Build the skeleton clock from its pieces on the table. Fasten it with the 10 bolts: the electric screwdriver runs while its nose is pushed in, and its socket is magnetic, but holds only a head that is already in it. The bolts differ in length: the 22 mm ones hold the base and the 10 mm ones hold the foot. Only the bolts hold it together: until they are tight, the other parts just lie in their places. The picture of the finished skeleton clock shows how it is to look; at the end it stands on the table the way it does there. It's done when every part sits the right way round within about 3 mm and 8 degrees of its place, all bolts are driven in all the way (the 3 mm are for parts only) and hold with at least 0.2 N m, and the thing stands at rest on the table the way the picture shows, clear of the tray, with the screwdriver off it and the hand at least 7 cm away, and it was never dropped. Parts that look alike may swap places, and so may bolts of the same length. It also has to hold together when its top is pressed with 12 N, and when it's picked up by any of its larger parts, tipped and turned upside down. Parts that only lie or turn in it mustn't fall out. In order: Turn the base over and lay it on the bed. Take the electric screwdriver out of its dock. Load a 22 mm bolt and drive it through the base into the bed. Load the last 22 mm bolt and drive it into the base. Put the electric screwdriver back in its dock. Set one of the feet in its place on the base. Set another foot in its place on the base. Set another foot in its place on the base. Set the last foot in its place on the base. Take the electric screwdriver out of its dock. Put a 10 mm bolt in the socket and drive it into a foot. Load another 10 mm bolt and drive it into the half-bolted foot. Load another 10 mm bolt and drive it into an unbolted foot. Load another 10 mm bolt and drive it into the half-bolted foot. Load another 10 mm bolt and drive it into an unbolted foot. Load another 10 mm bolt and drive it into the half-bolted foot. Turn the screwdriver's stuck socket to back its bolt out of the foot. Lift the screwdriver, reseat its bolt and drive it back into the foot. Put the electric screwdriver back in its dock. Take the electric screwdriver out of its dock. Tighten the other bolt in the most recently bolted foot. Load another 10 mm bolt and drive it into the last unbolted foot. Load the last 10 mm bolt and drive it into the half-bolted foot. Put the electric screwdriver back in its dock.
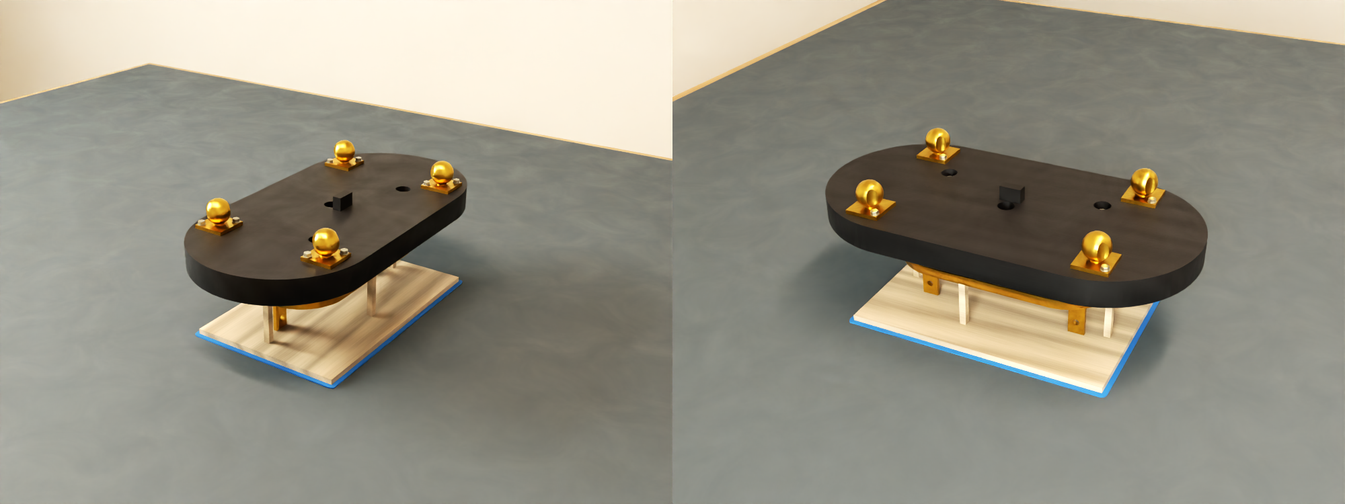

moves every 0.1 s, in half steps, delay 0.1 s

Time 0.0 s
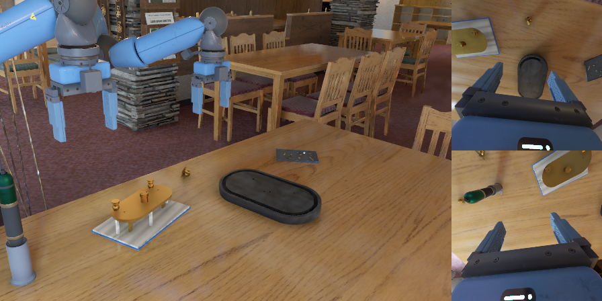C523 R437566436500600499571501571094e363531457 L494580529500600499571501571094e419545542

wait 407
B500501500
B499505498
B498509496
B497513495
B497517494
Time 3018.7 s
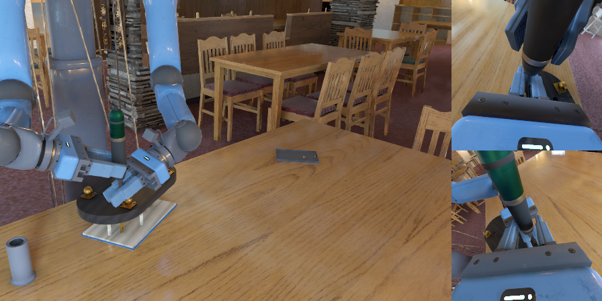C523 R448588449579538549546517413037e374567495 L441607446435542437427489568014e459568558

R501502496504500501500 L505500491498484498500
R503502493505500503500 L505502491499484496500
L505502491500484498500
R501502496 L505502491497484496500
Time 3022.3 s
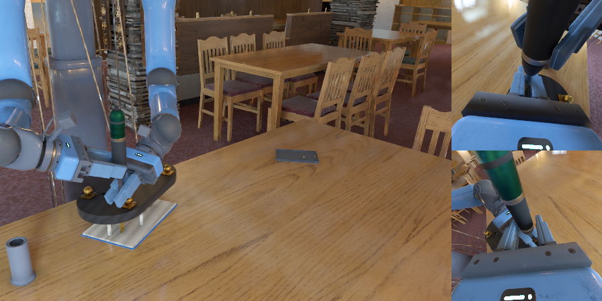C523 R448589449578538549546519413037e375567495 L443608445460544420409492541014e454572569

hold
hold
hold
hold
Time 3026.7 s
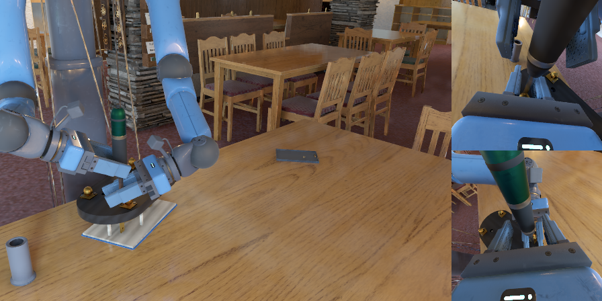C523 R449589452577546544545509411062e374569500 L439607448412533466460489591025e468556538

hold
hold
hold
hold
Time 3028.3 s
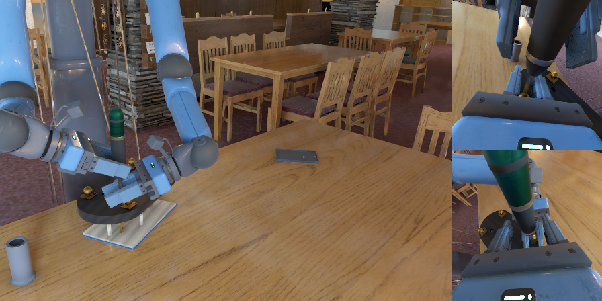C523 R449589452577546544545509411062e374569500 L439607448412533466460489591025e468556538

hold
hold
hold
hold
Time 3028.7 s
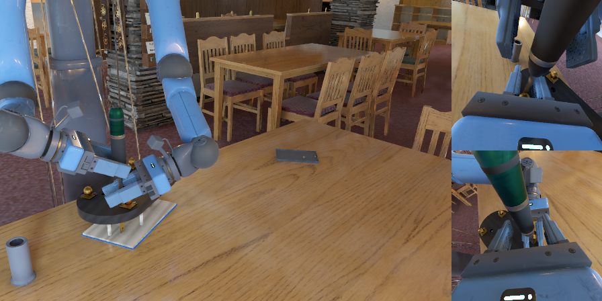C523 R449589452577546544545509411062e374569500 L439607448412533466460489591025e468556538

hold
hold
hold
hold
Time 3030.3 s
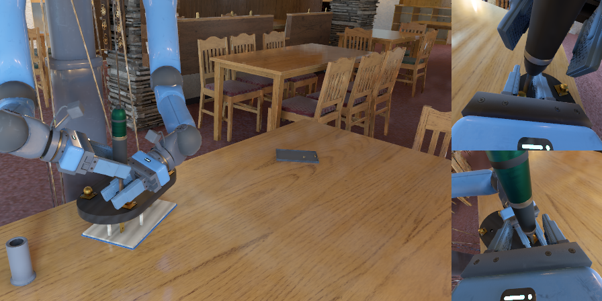C523 R449589452577546544545509411062e374569500 L441607446436535432425490565029e459569559

L507498495500468498500
L508500497500468498505
L508498497500472498500
L504498497500484500500
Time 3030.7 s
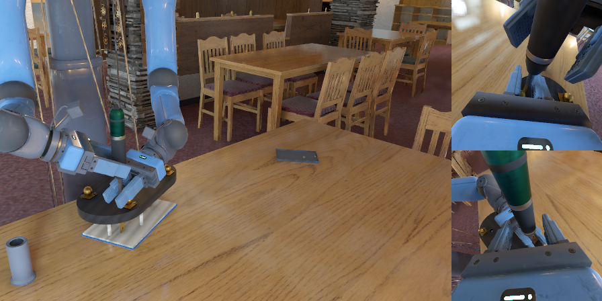C523 R449589452577546544545509411062e374569500 L443607445454537419411491545024e455572568

hold
L500500500
hold
hold
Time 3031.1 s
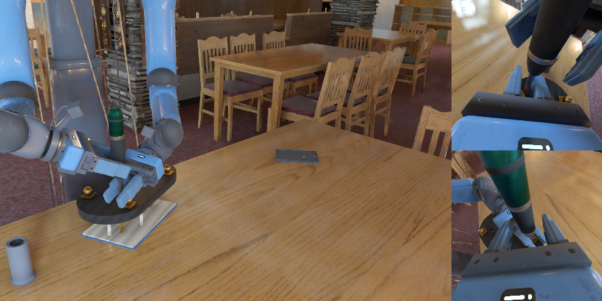C523 R449589452577546544545509411062e374569500 L444607444458536417410490541024e454572570

hold
hold
hold
hold
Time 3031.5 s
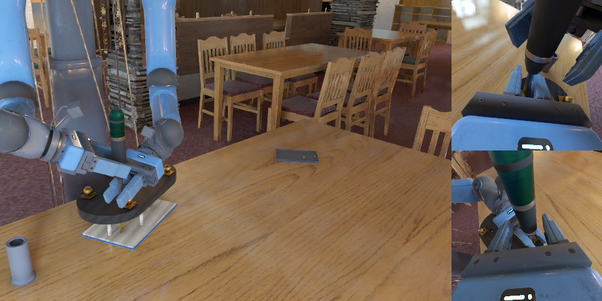C523 R449589452577546544545509411062e374569500 L444607444458536417410490541024e454572570

hold
L500500500500500500496
hold
hold
L500498500500500500506
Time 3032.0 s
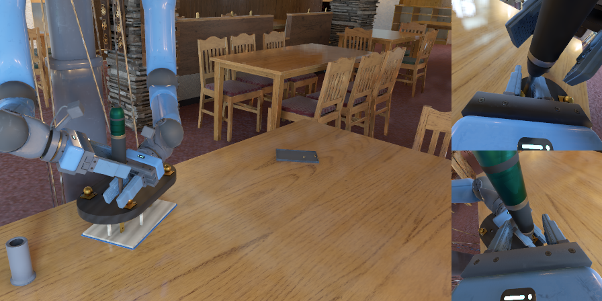C523 R449589452577546544545509411062e374569500 L444607444458536417410490541024e454572570

L500498500500500500514
L503498506500500500504
L506494515500500500508
L509492519
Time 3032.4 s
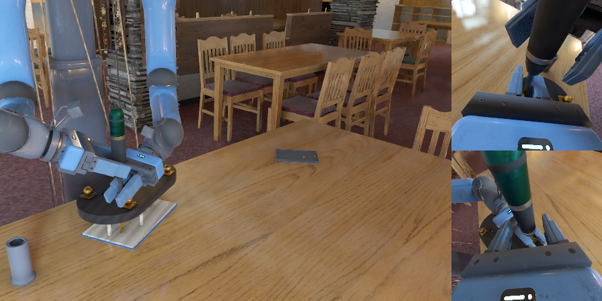C523 R449589452577546544545509411062e374569500 L444607445458536417410490542020e454572571

L509492519498500500511
L509492519
L509490519500500500519
L512488523
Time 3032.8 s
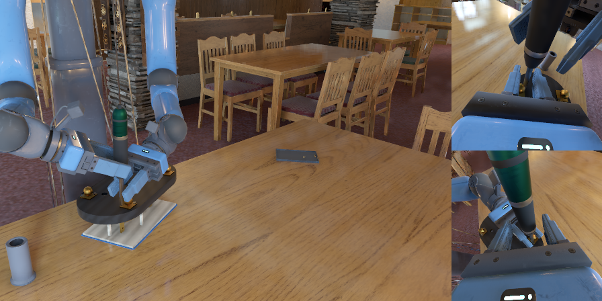C523 R449589452577546544545509411062e374569500 L446605449458536417410491542033e454573575

L514484528500500500507
L517486530
L516490528
L511492519
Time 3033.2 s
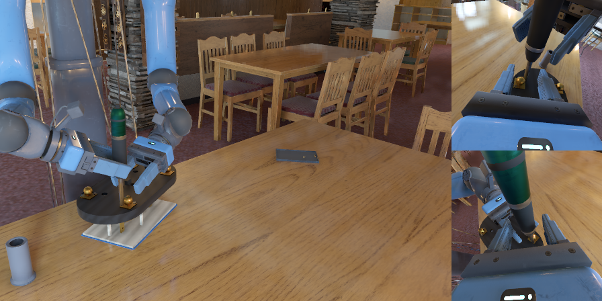C523 R449589452577546544545509411062e374569500 L449602455458536417410491542050e453574580

L505496507
hold
hold
hold
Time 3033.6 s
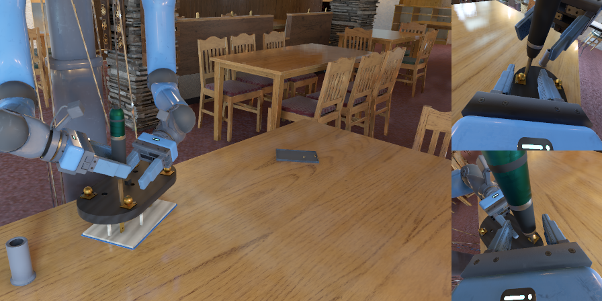C523 R449589452577546544545509411062e374569500 L450601457458536417410491542050e453574582

hold
hold
hold
hold
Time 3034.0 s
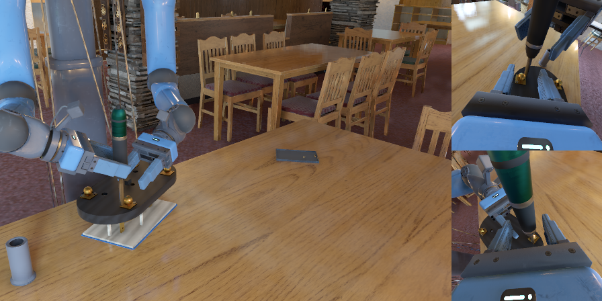C523 R449589452577546544545509411062e374569500 L450601457458536417410491542050e453574582

hold
hold
hold
hold
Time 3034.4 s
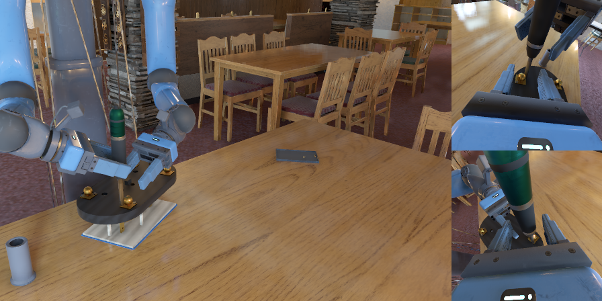C523 R449589452577546544545509411062e374569500 L450601457458536417410491542050e453574582

hold
hold
hold
hold
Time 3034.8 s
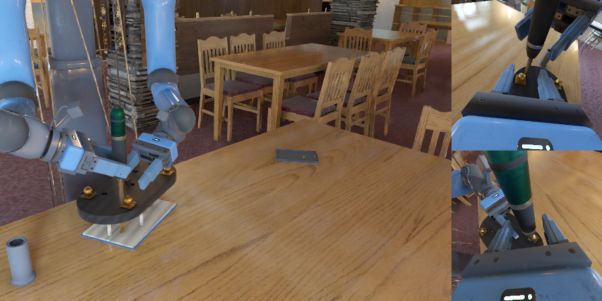C523 R449589452577546544545509411062e374569500 L450601457458536417410491542050e453574582

hold
hold
hold
hold
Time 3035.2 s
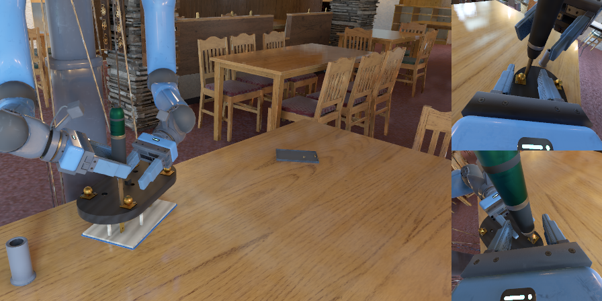C523 R449589452577546544545509411062e374569500 L450601457458536417410491542050e453574582

hold
hold
hold
hold
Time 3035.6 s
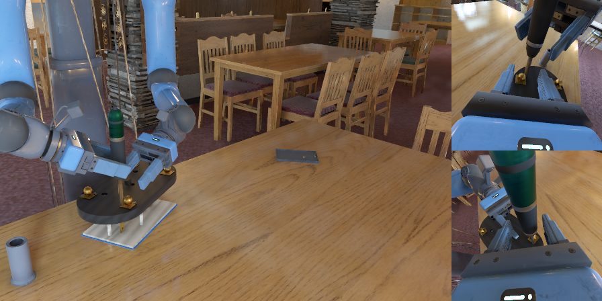C523 R449589452577546544545509411062e374569500 L450601457458536417410491542050e453574582

hold
hold
hold
hold
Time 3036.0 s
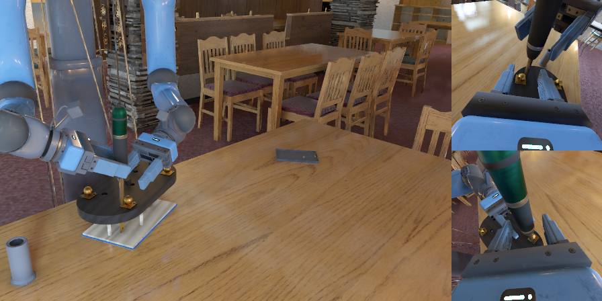C523 R449589452577546544545509411062e374569500 L450601457458536417410491542050e453574582

hold
hold
hold
hold
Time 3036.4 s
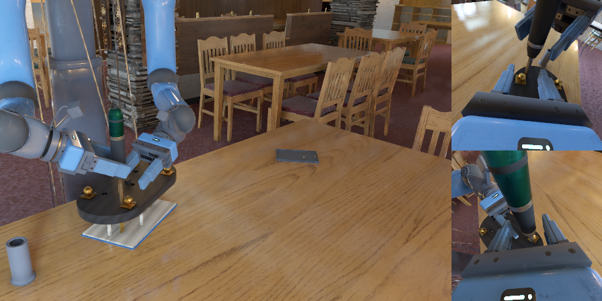C523 R449589452577546544545509411062e374569500 L450601457458536417410491542050e453574582

hold
hold
hold
hold
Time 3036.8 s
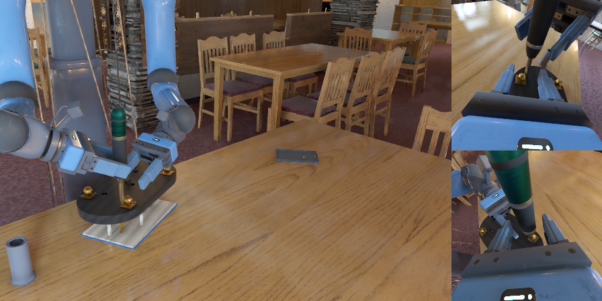C523 R449589452577546544545509411062e374569500 L450601457458536417410491542050e453574582

hold
hold
hold
hold
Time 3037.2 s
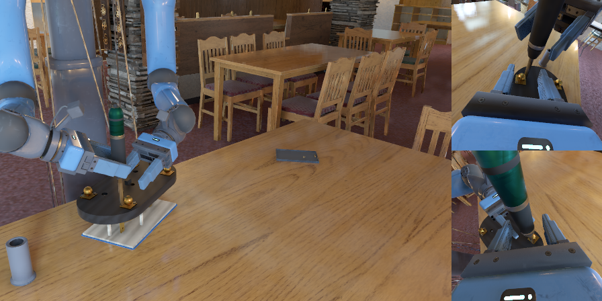C523 R449589452577546544545509411062e374569500 L450601457458536417410491542050e453574582

hold
hold
hold
hold
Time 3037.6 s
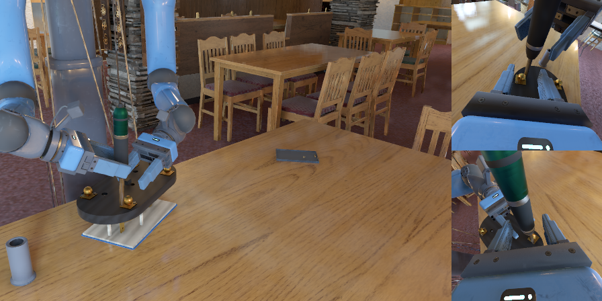C523 R449589452577546544545509411062e374569500 L450601457458536417410491542050e453574582

hold
hold
hold
hold
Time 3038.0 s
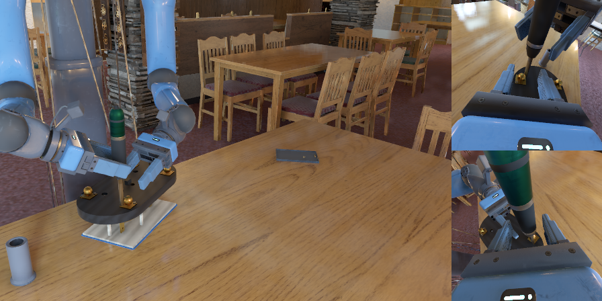C523 R449589452577546544545509411062e374569500 L450601457458536417410491542050e453574582

hold
hold
hold
hold
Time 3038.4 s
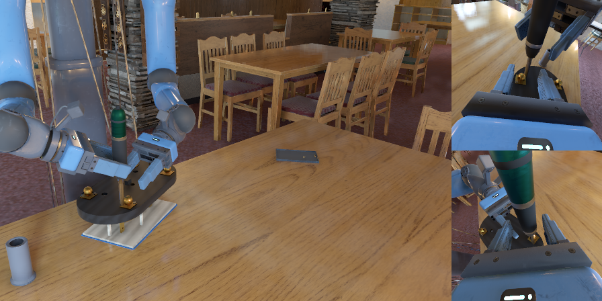C523 R449589452577546544545509411062e374569500 L450601457458536417410491542050e453574582

hold
hold
hold
hold
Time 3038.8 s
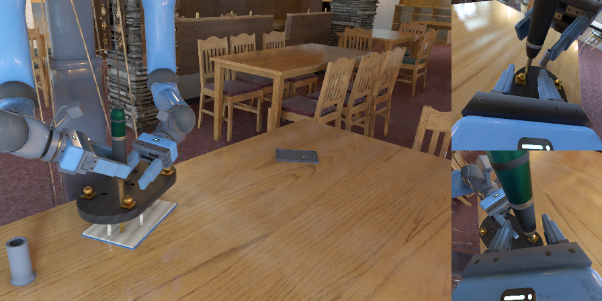C523 R449589452577546544545509411062e374569500 L450601457458536417410491542050e453574582

hold
hold
hold
hold
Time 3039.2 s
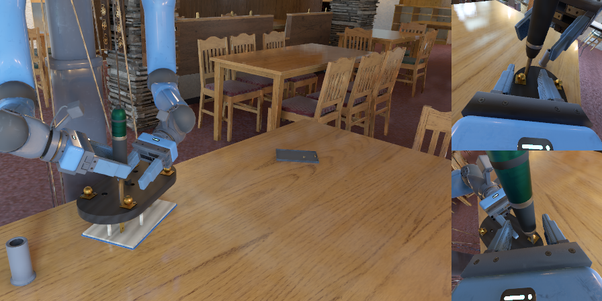C523 R449589452577546544545509411062e374569500 L450601457458536417410491542050e453574582

hold
hold
hold
L498500498500500500493
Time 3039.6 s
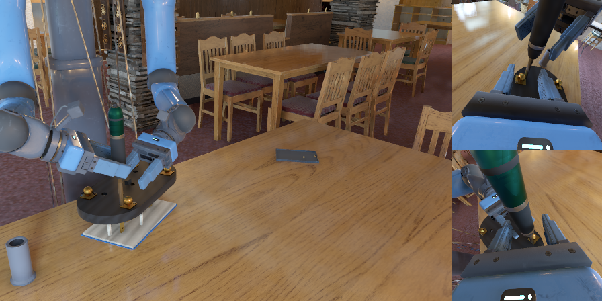C523 R449589452577546544545509411062e374569500 L450601457458536417410491542050e453574582

L491504491
L487506484500500500485
L487508480
L486510478500500500484
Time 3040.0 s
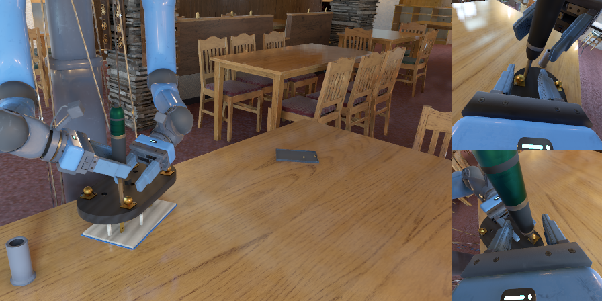C523 R449589452577546544545509411062e374569500 L449602455458536417410491542048e453574581

L486508478
L489508479500500500497
L491508483
L492508485
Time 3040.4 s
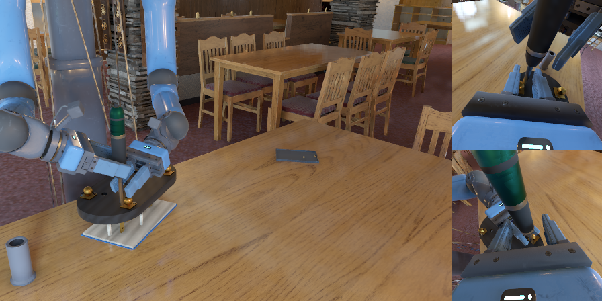C523 R449589452577546544545509411062e374569500 L446604450458536417410491542029e454573576

L491508483
L493510483500500500495
L494508485
L494504489
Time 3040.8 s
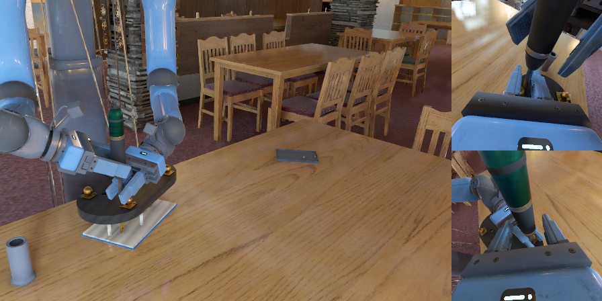C523 R449589452577546544545509411062e374569500 L444606447458536417410490542024e454573572

L497502494
hold
hold
hold
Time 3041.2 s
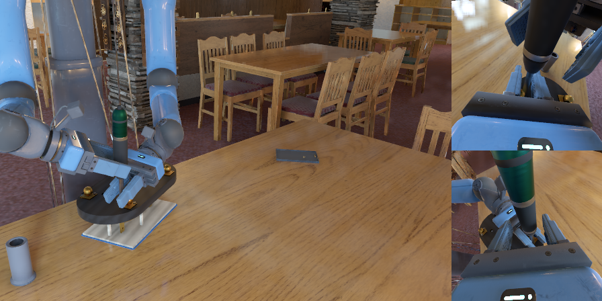C523 R449589452577546544545509411062e374569500 L444607445458536417410491542024e454572571

hold
hold
hold
hold
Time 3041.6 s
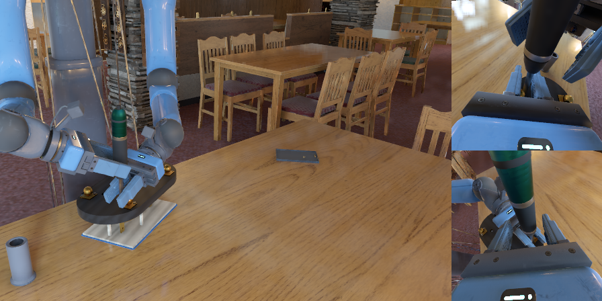C523 R449589452577546544545509411062e374569500 L444607445458536417410491542024e454572571

hold
hold
hold
hold
